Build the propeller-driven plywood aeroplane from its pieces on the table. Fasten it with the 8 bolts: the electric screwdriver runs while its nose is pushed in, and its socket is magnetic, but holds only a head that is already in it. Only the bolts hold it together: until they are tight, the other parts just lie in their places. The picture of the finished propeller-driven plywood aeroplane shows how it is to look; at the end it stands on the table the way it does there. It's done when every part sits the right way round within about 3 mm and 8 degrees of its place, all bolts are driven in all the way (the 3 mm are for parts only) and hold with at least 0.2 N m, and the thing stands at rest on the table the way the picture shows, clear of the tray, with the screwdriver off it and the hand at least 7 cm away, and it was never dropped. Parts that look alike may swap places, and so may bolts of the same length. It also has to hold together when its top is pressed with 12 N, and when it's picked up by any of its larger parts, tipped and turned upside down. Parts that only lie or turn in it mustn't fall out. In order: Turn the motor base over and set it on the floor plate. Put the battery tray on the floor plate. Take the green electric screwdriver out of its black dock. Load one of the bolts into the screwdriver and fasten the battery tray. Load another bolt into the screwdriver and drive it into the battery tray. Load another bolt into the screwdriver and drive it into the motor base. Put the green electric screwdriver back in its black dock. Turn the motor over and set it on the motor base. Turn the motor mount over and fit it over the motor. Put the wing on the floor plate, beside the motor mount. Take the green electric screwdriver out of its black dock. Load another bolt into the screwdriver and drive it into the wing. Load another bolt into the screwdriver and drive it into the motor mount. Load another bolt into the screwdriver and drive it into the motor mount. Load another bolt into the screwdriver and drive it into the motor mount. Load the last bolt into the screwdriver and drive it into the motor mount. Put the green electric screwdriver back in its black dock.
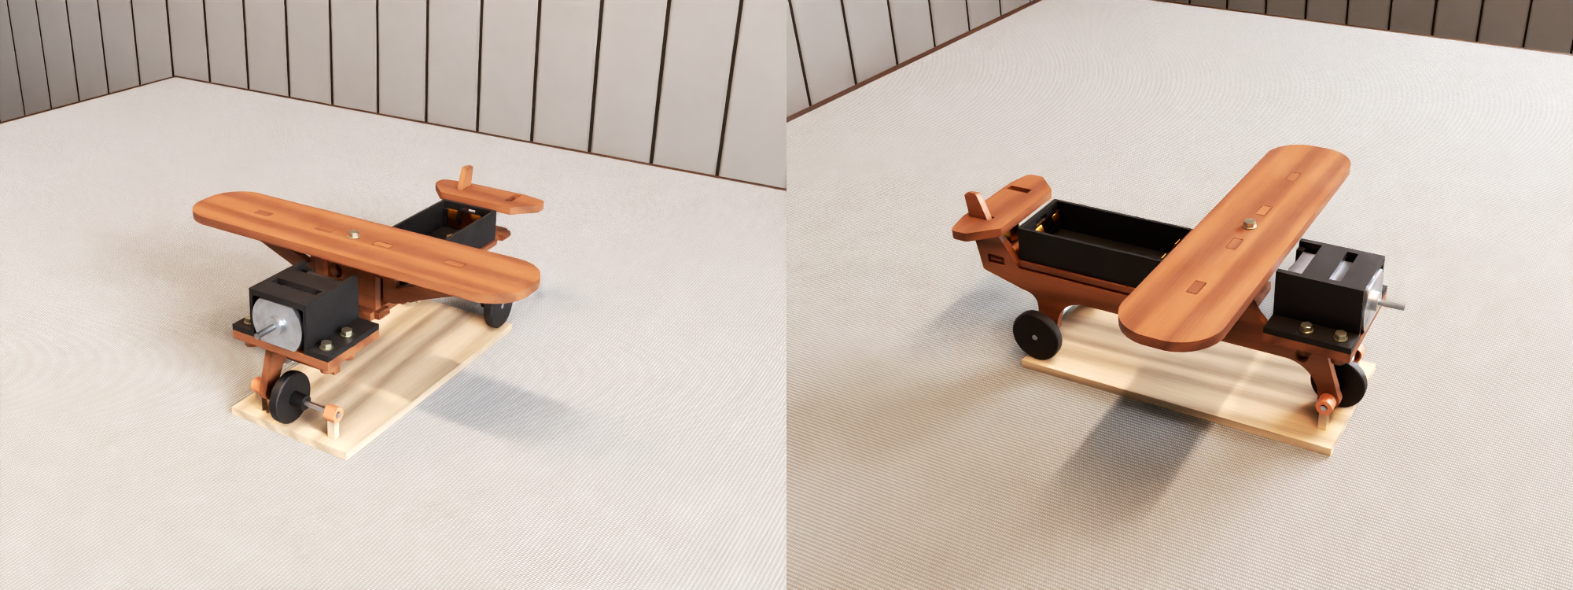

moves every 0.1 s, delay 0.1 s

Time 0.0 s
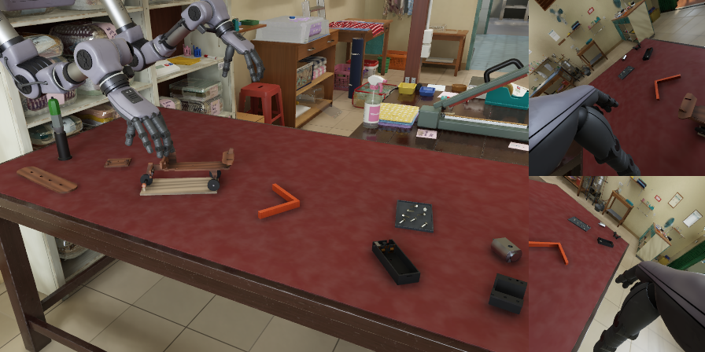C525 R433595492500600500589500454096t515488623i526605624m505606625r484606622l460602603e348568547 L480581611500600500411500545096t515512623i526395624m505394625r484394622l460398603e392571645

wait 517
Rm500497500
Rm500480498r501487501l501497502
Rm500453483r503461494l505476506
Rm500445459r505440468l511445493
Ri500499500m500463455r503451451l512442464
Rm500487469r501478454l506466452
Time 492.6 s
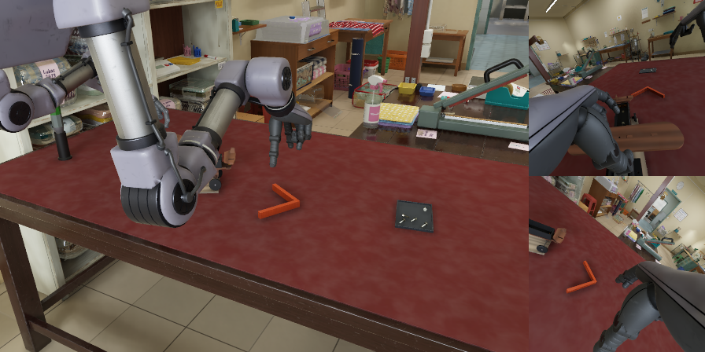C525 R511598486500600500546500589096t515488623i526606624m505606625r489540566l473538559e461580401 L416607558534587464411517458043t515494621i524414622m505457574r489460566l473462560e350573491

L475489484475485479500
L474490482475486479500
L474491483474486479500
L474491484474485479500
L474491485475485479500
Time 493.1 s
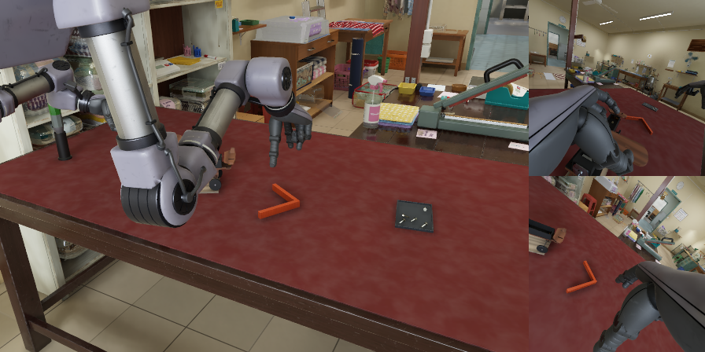C525 R511598486500600500546500589096t515488623i526606624m505606625r489540566l473538559e461580401 L405600548570548447433520429043t515494621i524414622m505457574r489460566l473462560e323572483

L475492483475486480500
L476492483476486480500
L480494486480488483500
L485496489485490488500
L492498494490494492500
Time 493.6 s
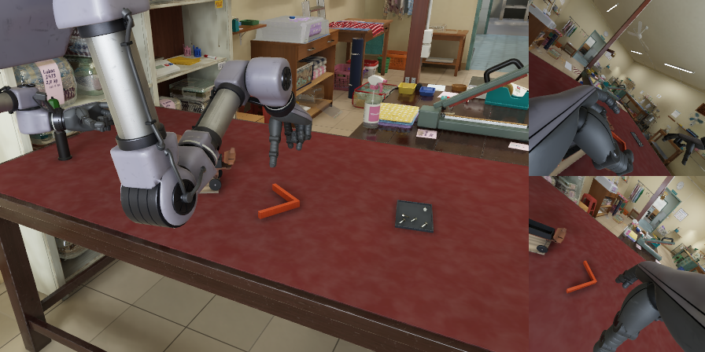C525 R511598486500600500546500589096t515488623i526606624m505606625r489540566l473538559e461580401 L395594541589506455455508411043t515494621i524414622m505457574r489460566l473462560e307568473

hold
hold
L500500500
hold
hold
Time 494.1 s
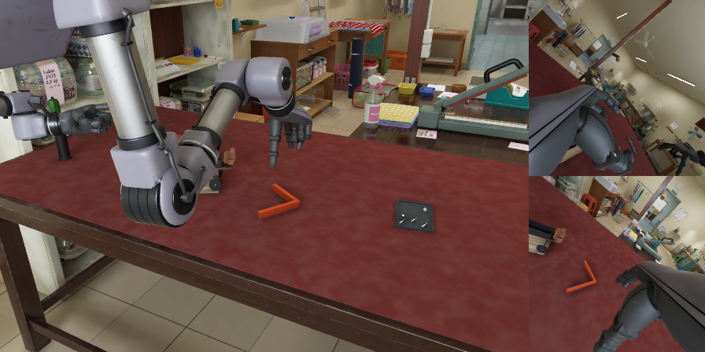C525 R511598486500600500546500589096t515488623i526606624m505606625r489540566l473538559e460580401 L394594540590501457457506410043t515494621i524414622m505457574r489460566l473462560e306568472

hold
Lt500501500i500499500m500500501
Lt500504502i501494503m500499512r500501505l500501501
Lt500510503i501490504m500489532r500498527l501503514
Lt500513502i501487502m500460546r498471551l499490538
Lt500512500i501490500m500441536r496443548l492457545
Lm500450516r495444525l487437526
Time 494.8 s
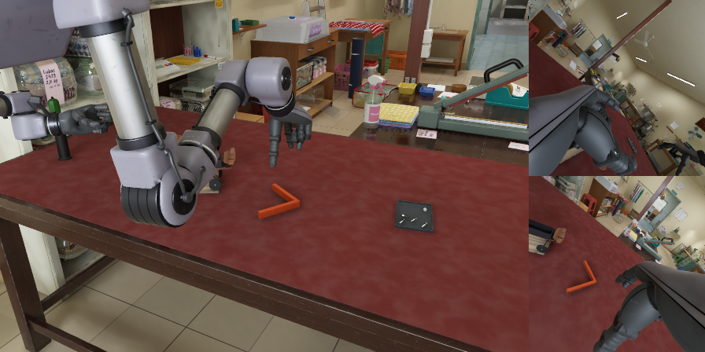C525 R511598486500600500546500589096t515488623i526606624m505606625r489540566l473538559e460580401 L394594540590501457457506410066t515504624i525402626m505444609r489456598l474465579e306568472

Lt500505499i500496499m500478501r497463503l490452505
Lm500492499r498483498l495477495
Ll498492496
hold
B501501501
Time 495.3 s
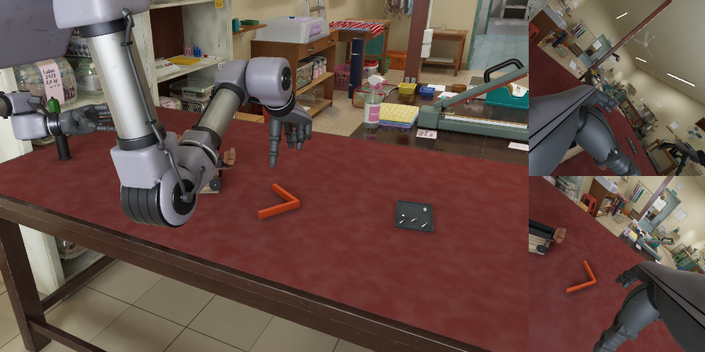C525 R511598486500600500546500589096t515488623i526606624m505606625r489540566l473538559e460580401 L394594540590501457457506410096t515513623i526395624m505394625r484394622l461401605e306568472

B505504506
B514510516
B524517527
B533525538
B541531547
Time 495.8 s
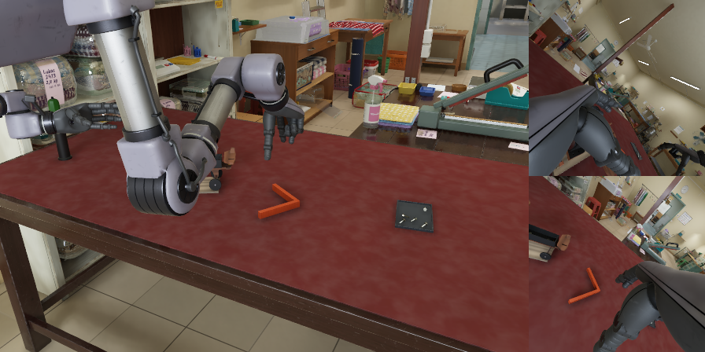C525 R505597504500600500539500592096t515488623i526606624m505606625r489540566l473538559e460580417 L384594550593501463463506407096t515513623i526395624m505394625r484394622l461401605e300568476

B546536554
B551540559
B553543563
B554543564
B554543564
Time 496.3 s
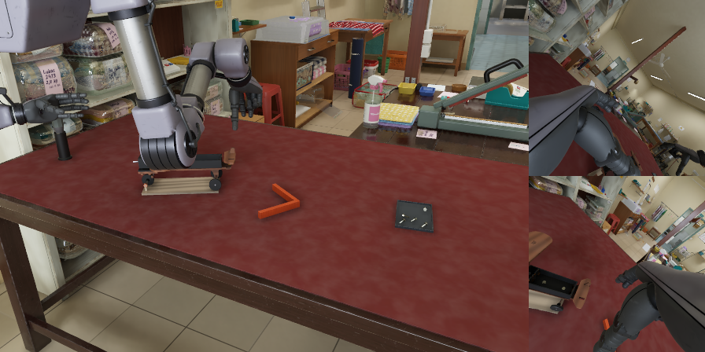C525 R476597558500600500519500598096t515488623i526606624m505606625r489540566l473538559e451580463 L348594578599501484483506402096t515513623i526395624m505394625r484394622l461401605e283568488

B552541562
B548538557
B542533550
B535527541
B528521532
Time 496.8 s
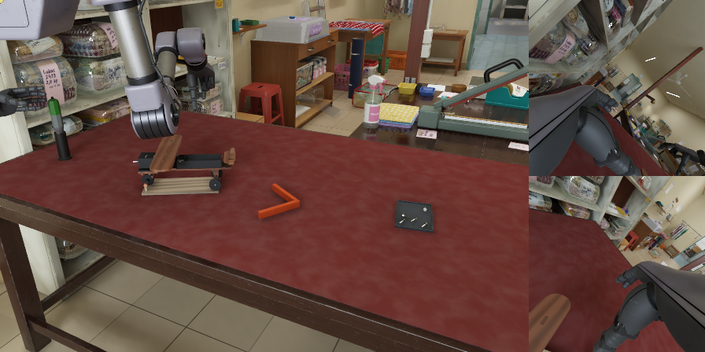C525 R441597601500600500500500600096t515488623i526606624m505606625r489540566l473538559e434580502 L312594596600501503503506400096t515513623i526395624m505394625r484394622l461401605e265568494

B520514523
B509506511
hold
hold
hold
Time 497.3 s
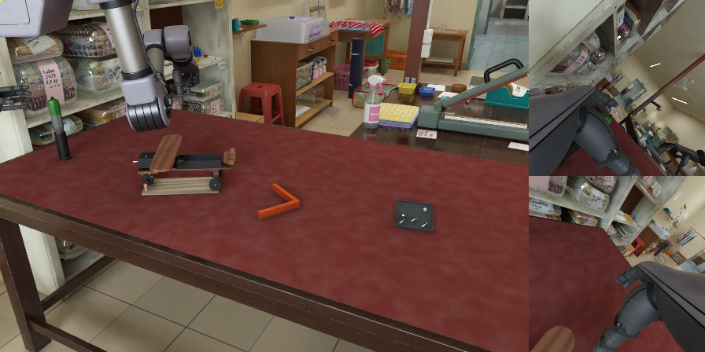C525 R433598608500600500496500600096t515488623i526606624m505606625r489540566l473538559e430580510 L304594598600501507507506400096t515513623i526395624m505394625r484394622l461400604e261568495

hold
hold
hold
hold
hold
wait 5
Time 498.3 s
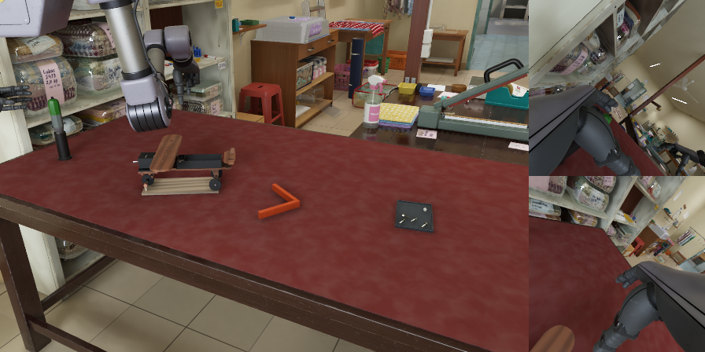C525 R433598608500600500496500600096t515488623i526606624m505606625r489540566l473538559e430580510 L304594598600501507507506400096t515513623i526395624m505394625r484394622l461400604e261568495

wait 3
Lt500495501i500501500m500501500r500501500l500501501
L500504505t500490502i500504501m500504500r500504500l501504502
L501509511t500488501i499507501m500508500r501507500l501506503
L501517522t500489500i499509500m500510500r501509500l502507503
L500525532t500489500i499510500m500511500r501510500l502508503
L501529538t500495500i499509500m500510500r501511500l502509502
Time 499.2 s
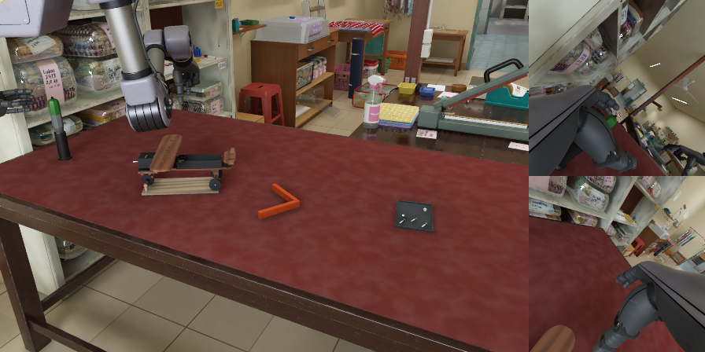C525 R433598608500600500496500600096t515488623i526606624m505606625r489540566l473538559e430580510 L304599604600500507507506400079t515498624i525405625m505404625r485403622l462407608e265570500

L502531539t500494500m500506500r501511500
L504527533i500505500m500505500r500504500
L507522526i500505500m500505500r500504500l500501500
L514515517t500495500i500502500m500501500r500502500
L521509510t500486499i500506500m500503500
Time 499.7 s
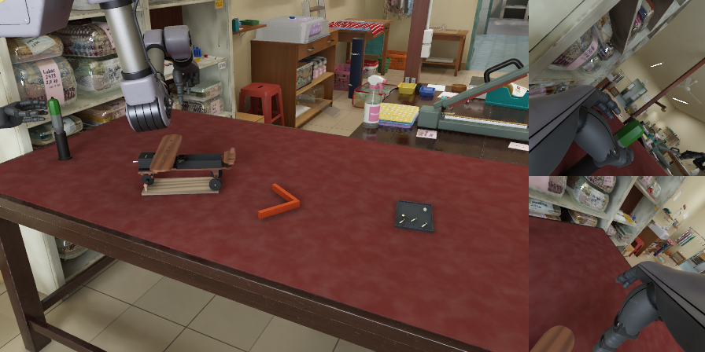C525 R433598609500600500496500600096t515488623i526606624m505606625r489540566l473538559e430580510 L306612620600500506506506400061t515491624i524415625m505414625r486414622l464415609e275571526

L522505504t500501500i500501500m500501500
L518502501
L512501500
L510500501
L507500501
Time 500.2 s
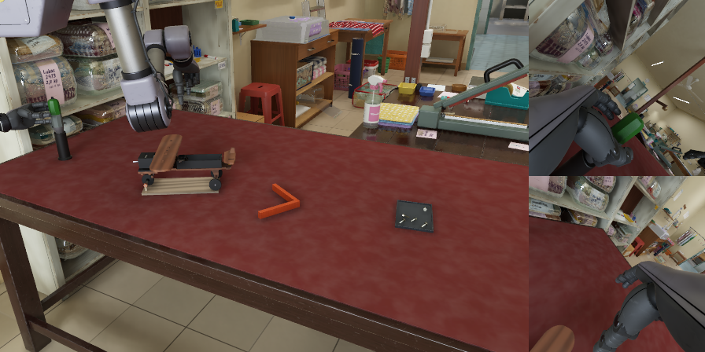C525 R433598608500600500496500600096t515488623i526606624m505606625r489540566l473538559e430580510 L315614622600501507507506400059t515490624i524416625m505415625r486415622l464415609e281572529

L504500500
hold
hold
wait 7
Lt500497500i500503500m500503500r500503500l501504500
Lt500495500i500505500m500505500r500505500l501506500
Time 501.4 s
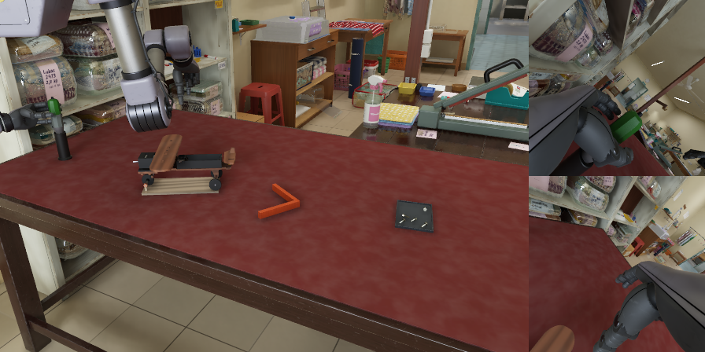C525 R433598608500600500496500600096t515488623i526606624m505606625r489540566l473538559e430580510 L317614622600501507507506400060t515490624i524416625m505416625r486415622l464416609e282572529

Lt500495500m500505500r500505500l501505500
Lt500496500i500505500m500505500r500505500l501505500
Lt500496500i500505500m500505500r500505500l501506500
Lt500496500i500505500m500505500r500505500l501505500
Lt500496500i500505500m500505500r500505500l501505500
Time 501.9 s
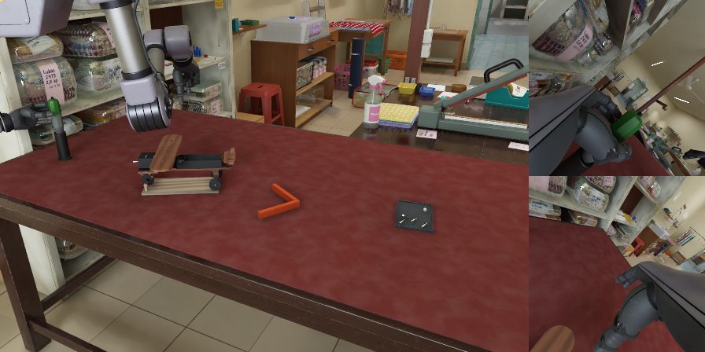C525 R433598608500600500496500600096t515488623i526606624m505606625r489540566l473538559e430580510 L317614622600501507507506400045t515484624i523424626m505424625r487424622l466425609e282572529

Lt500496500i500505500m500505500r500505500l501505500
Lt500496500i499505500m500505500r500506500l501505500
Lt500496500i499505500m500505500r500506500l501505500
Lt500496500i499506500m500505500r501506500l501505500
Lt500496500i500501500m500505500r501506500l501505500
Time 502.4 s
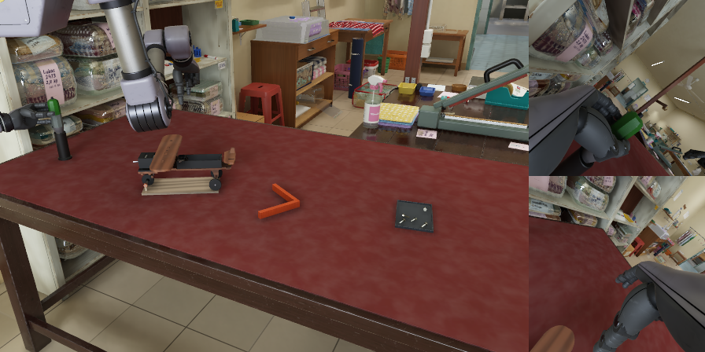C525 R433598609500600500496500600096t515488623i526606624m505606625r489540566l473538559e430580510 L317614622600501507507506400031t515478624i522432626m505432625r487433622l468434609e282572529

Lt500496499i500503499m500501499r500501499
Lt501481495i499509497m500503498r500503499
Lt503469490i499516495m500507497r500505498
Lt503466487i499519494m500509497
Lt503466488m500510497
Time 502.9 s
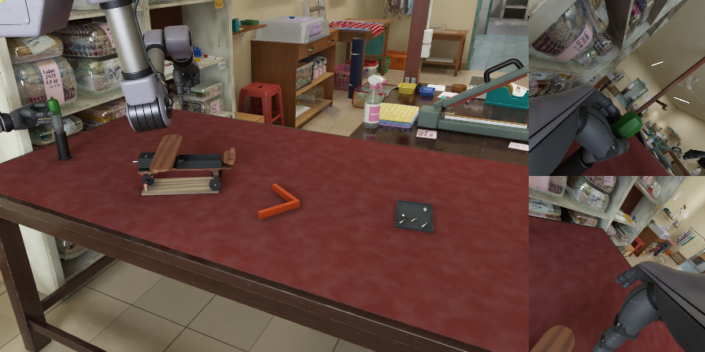C525 R433598609500600500496500600096t515488623i526606624m505606625r489540566l473538559e430580510 L317614622600501507507506400027t515475624i522433625m505433625r487434622l469437609e282572529

Li498520494l500501500
hold
Lt504466487
L500496500
L500489500
L500478500
